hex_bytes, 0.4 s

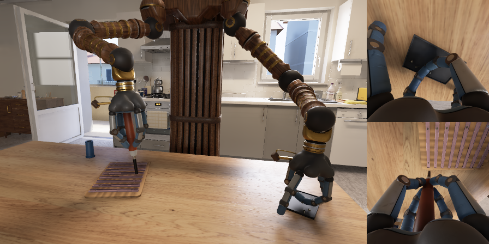R -180 217 702, 9 99 -7, 69 -1 72, 22, tips 0 -20 179, 21 -1 178, 1 21 177, -21 1 177. L 404 397 622, -7 100 -4, -52 0 85, 0, tips 0 7 162, 126 0 171, 0 -7 162, -140 0 163. Base. Camera 408, 0 20 98, 100 -1 0

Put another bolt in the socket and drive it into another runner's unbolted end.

87A935729633566954F7080080080080080080080080080080C8118009879936107628E58F6FFF80080080080080080080080080086E80084D800800800
